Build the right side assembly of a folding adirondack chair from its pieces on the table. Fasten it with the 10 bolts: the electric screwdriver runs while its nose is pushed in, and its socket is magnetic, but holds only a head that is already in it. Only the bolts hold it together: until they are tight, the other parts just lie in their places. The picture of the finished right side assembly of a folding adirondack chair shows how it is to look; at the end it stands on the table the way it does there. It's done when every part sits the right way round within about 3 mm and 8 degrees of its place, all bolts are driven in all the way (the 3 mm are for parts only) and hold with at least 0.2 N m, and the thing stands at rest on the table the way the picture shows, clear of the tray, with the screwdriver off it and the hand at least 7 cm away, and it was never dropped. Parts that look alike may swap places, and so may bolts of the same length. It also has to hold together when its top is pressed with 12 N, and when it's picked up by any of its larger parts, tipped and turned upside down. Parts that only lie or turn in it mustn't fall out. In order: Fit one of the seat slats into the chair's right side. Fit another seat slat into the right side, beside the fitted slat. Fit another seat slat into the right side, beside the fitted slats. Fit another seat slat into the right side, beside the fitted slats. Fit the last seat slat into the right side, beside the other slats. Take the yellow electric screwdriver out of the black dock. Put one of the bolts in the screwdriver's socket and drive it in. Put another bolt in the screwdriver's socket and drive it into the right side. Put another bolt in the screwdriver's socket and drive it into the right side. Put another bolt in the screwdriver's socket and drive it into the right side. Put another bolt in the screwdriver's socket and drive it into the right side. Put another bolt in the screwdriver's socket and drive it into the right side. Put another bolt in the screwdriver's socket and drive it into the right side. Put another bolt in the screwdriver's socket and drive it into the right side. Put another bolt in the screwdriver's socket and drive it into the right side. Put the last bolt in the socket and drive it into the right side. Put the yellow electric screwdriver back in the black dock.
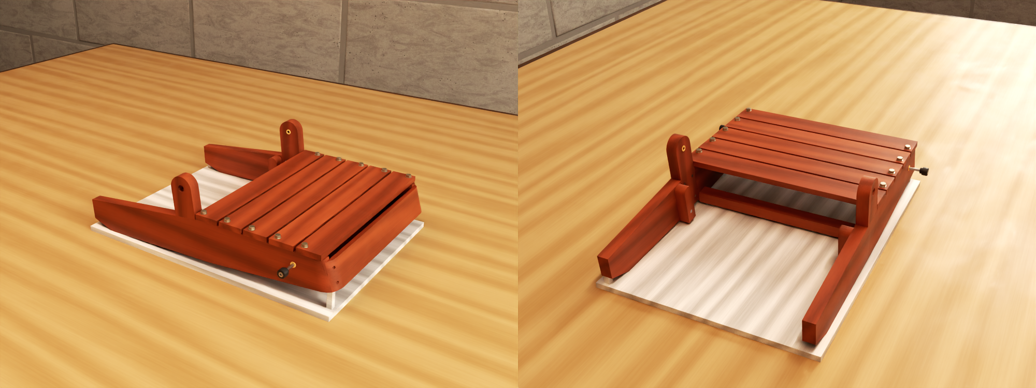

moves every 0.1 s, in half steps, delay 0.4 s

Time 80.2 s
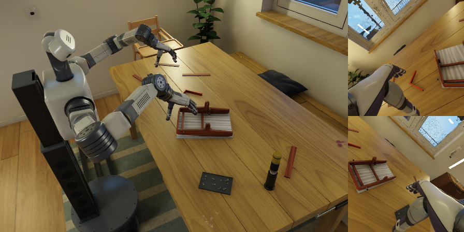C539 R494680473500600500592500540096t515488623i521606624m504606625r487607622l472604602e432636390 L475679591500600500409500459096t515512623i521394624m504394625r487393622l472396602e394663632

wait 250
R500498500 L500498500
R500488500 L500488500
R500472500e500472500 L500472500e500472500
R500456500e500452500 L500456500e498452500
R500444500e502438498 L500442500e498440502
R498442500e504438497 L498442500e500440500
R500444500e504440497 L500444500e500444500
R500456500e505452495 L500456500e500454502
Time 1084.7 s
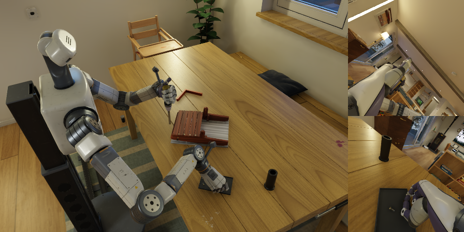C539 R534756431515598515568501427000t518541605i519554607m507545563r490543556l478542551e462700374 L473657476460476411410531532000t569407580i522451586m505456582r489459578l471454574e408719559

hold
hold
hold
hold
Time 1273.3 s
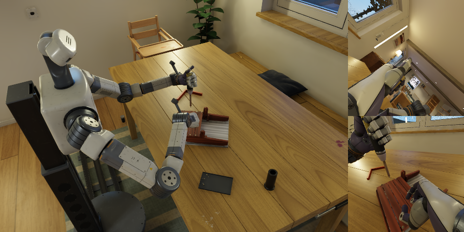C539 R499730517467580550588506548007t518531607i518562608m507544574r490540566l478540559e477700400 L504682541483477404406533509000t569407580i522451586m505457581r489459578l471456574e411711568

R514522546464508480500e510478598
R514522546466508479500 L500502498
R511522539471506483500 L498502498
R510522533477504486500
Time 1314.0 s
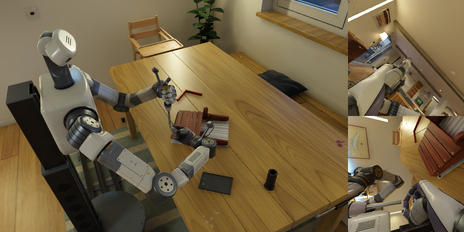C539 R478710486408465515495551586000t518541606i519554608m506545562r490543556l478542551e473703393 L473657475460476412411533532000t569407580i522451586m505458581r489459578l471455574e408720557

R500494498
hold
R500498500
hold
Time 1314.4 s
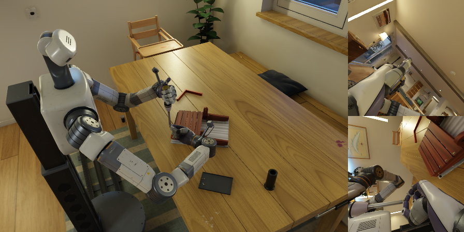C539 R478709486408465515495551586000t518541606i519554608m506545562r490543556l478542551e473702393 L473657475460476412411533532000t569407580i522451586m505458581r489459578l471455574e408720557

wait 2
R498500500506500499500i503486488
R498498500517500495500
R500498500527500491500e487528516
R500498502531500491500
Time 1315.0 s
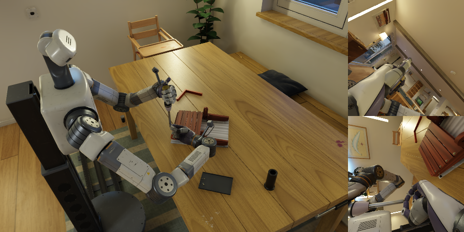C539 R478708486408465515495551586000t518541606i519554608m506545562r490543556l478542551e473702393 L473657476460477411411533532000t569407580i522451586m505458581r489459578l471455574e408720557

R498500502533500490500
R500500500533500490500
R500500500531500489500
R500498500531500489500
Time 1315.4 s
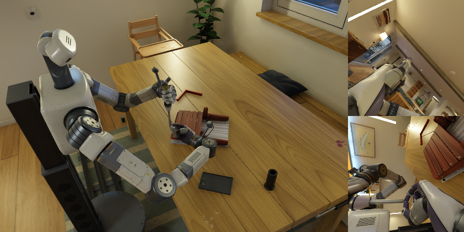C539 R478708486406467511497540592000t518542606i519554608m506545562r490543556l478542551e472704394 L473657475460477411411533532000t569407580i522451586m505458581r489459578l471455574e408720557

R498498500527500491500
hold
hold
R500498500 Li500502497
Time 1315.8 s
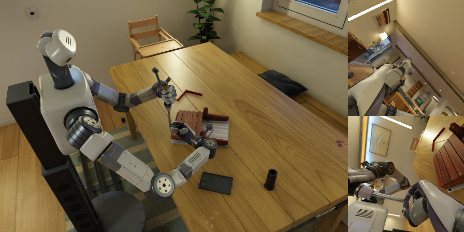C539 R478709486404472504499519598000t518542606i519554608m506545562r490543556l478542551e470709399 L473657475460476412411533532000t569407580i522451586m505458581r489459578l471455574e408721557

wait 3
R500498498500512500500
R497496496500526500500e469516459
R497496494500538498500
R497498494500540498500
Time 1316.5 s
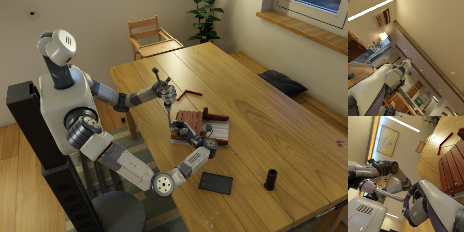C539 R478709486404474502499510599000t518542606i519554608m506545562r490543556l478542551e469711401 L473657475460476412411533532000t569407580i522451586m505458581r489459578l471455574e408721557

R497498496500532500500
hold
hold
hold
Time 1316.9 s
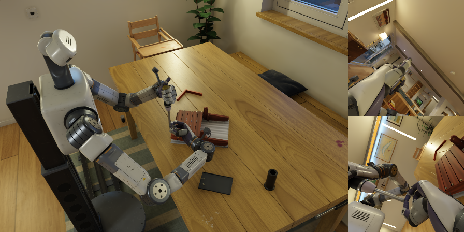C539 R478709486405474515513510599000t518542606i519554608m506545562r490543556l478542551e465713395 L473657475460476412411533532000t569407580i522451586m505458581r489459578l471455574e408721557

hold
hold
R500498500500502500500
R498498500500516500500e473514484
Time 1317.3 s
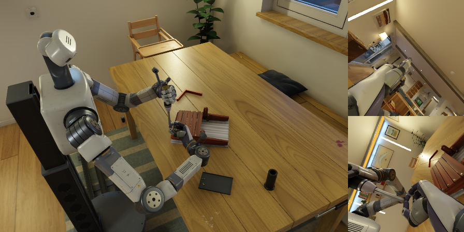C539 R478709486408474528527510596000t518542606i519554607m506545562r490543556l478542551e460714389 L473657475460476412411533532000t569407580i522451586m505458581r489459578l471455574e408721557

R498498498500530498500e450522470
R495498497500540498500
R495498497500538500500
R496498499500526500500
hold
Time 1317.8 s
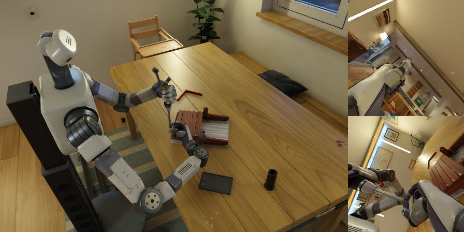C539 R478709487410474534533511594000t518542606i519554607m506545562r490543556l478542551e459715388 L473657476460476412411533532000t569407580i522451586m505458581r489459578l471455574e408720557

hold
hold
hold
hold
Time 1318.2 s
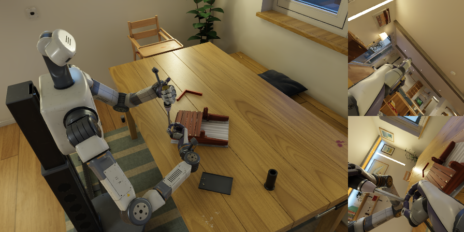C539 R478709487419474552552511585000t518542606i519554608m506545562r490543556l478542551e449718381 L473657475460476412411533532000t569407580i522451586m505458581r489459578l471455574e408720557

R498498500500506500500
R498500500500520500500
R496500499500532500500
R496498499500540500500
R496498499500536500500
R498498498500524500500t502509496
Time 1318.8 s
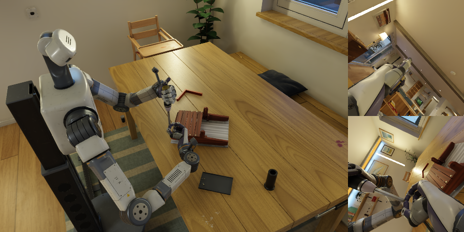C539 R478709487420474553553511584000t518542606i519554608m506545562r490543556l478542551e448718380 L473657475460476412411533532000t569407580i522451586m505458581r489459578l471455574e408720557

hold
hold
hold
hold
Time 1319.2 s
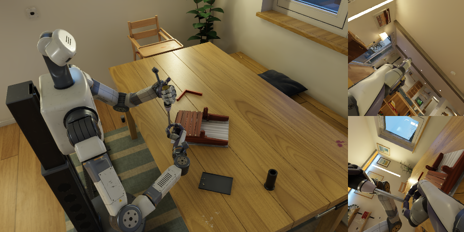C539 R478709488434474570571511570000t518542606i519554608m506545562r490543556l478542551e439719375 L473657475460476411411533532000t569407580i522451586m505458581r489459578l471455574e408720557

hold
R498498500500504498500
R498500500500514498500
R496498501500522500500
R496498499500528500500
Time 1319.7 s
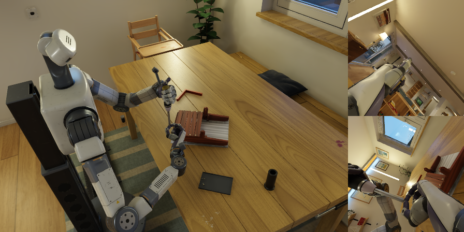C539 R478709488437474573573511567000t518542606i519554608m506545562r490543556l478542551e437719374 L473657475460476412411533532000t569407580i522451586m505458581r489459578l471455574e408720557

R496498499500524500500
R498500500500514500500
hold
hold
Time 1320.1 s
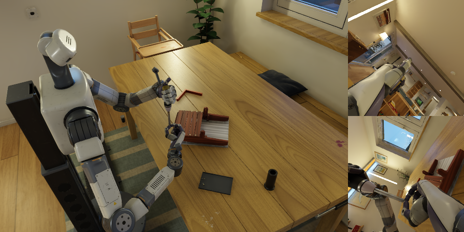C539 R478709488445474579580511559000t518542606i519554608m506545562r490543556l478542551e434720373 L473657475460476412411533532000t569407580i522451586m505458581r489459578l471455574e408720557

hold
hold
hold
R500498500500490500500i503486487e522492496
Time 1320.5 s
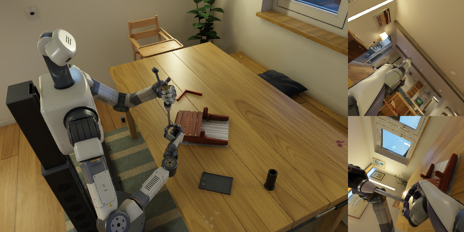C539 R478709488452474584585510552000t518541606i519554608m506545562r490543556l478542551e429721372 L473657475460476411411533532000t569407580i522451586m505458581r489459578l471455574e408720557

R500498500500474500500
R502498500500462498500
R504500499500460498500
R502500500500470500500
R500498500
hold
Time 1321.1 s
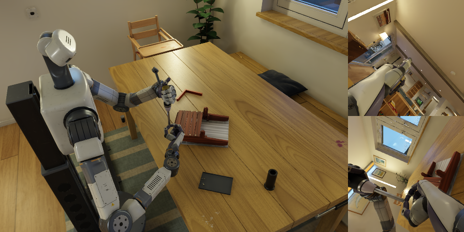C539 R478709488446474580581511558000t518541606i519554607m506545562r490543556l478542551e433720372 L473657475460476411411533532000t569407580i522451586m505458581r489459578l471456574e408721557

hold
hold
hold
R500500500500498498500
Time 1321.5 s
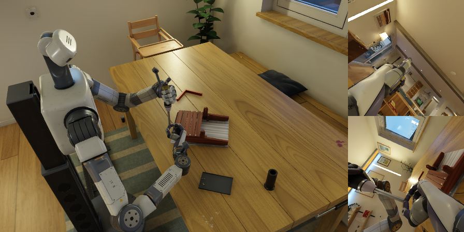C539 R478709488431474567567510573000t518541606i519554607m506545562r490543556l478542551e441719375 L473657475460476412411533532000t569407580i522451586m505458581r489459578l471455574e408721557

R500500500500486498500
R500498502500472500500
R502498502500462500500
R504498501500462500500t502513492i502490495
R502498500500474500500
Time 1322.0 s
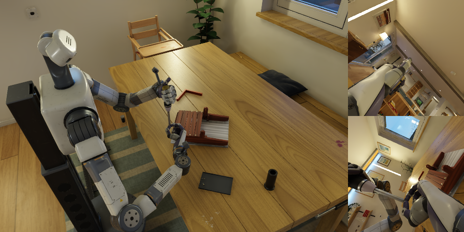C539 R478709488431474567567510573000t518541606i519554607m506545562r490543556l478542551e441719375 L473657475460476412411533532000t569407580i522451586m505458581r489459578l471455574e408721557

R500500500500488500500t501512492
R498500498500500500500t501512492i502489493 L498498498
hold
R500500500
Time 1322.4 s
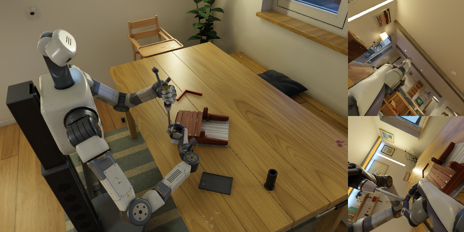C539 R478709487417474550549510586000t518542606i519552606m506545562r490543556l478542551e449718382 L473657476460477411411533532000t569407580i522451586m505458581r489459578l471456574e408720557

hold
hold
hold
hold
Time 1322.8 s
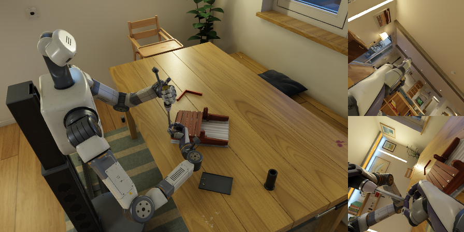C539 R478709487416474547546510588000t519543606i520552606m506545562r490543556l478542551e451718383 L473657475460477411411532532000t569407580i522451586m505458581r489459578l471456574e408720558

hold
R498502500
hold
R498506500 L500498500502500498500
R500508498
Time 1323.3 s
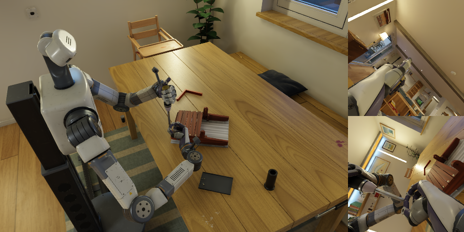C539 R478709487416474547546510588000t519543606i520552606m506545562r490543556l478542551e451718383 L473657475460477411411533532000t569407580i522451586m505458581r489459578l471456574e408720557

R502514498
R502516498
R504518499
R504514499
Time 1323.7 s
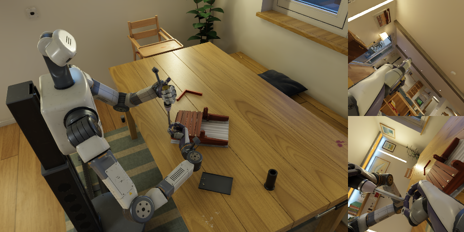C539 R478709487416474547546510588000t519543606i520552606m506545562r490543556l478542551e451718383 L473657475460477411411533532000t569407580i522451586m505458581r489459578l471456574e408720557

R504510499
R502506498
hold
hold
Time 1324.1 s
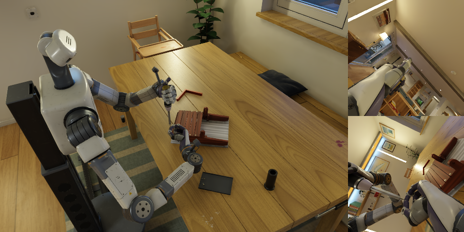C539 R478712487416474547546510588000t519543606i520552607m506545562r490543556l478542551e450719384 L473657476460477411411533532000t569407580i522451586m505458581r489459578l471456574e408720557

hold
hold
hold
hold
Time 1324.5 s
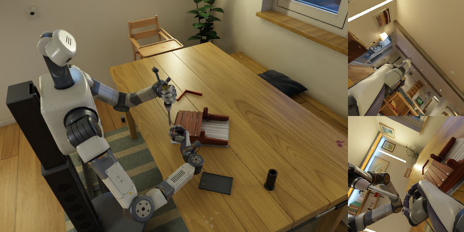C539 R479714486416474547546510588000t519543606i520552607m506545562r490543556l478542551e450719384 L473657476460477411411533532000t569407580i522451586m505458581r489459578l471456574e408720557

hold
hold
hold
hold
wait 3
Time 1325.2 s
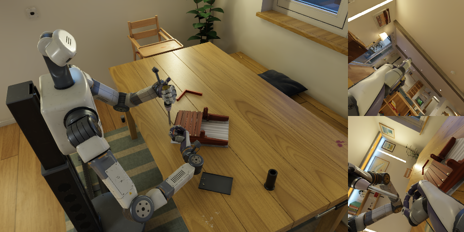C539 R479714486416474547546510588000t519543606i520552607m506545562r490543556l478542551e450719384 L473657476460477411411533532000t569407580i522451586m505458581r489459578l471456574e408720557

hold
hold
hold
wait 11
Rt501508494i501492495m500500502r500500502l500500501
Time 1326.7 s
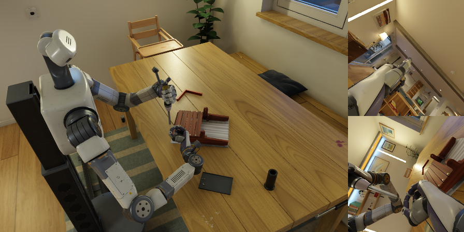C539 R479714486416474547546510588000t519543606i520552607m506545562r490543556l478542551e450719384 L473657476460477411411533532000t569407580i522451586m505458581r489459578l471456574e408720557

Rt500498500i500501499m500499506r501497503l501498505
Rt499490501i498509501m500497508r500498506l501497506
Rt499488502i498511501m500498506r500498508l501498506
Rm500500506
Rt500496500m500502504r500500504l500500503
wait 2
